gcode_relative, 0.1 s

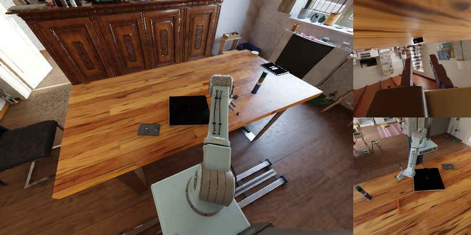R 449 -479 56, -65 -50 -57, 61 -79 0, 33. Base. Camera 11 155 736, 59 -25 -77, -39 -92 0

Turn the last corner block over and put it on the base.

G91 G1 X-2.5 Y-3.3 Z-3.0
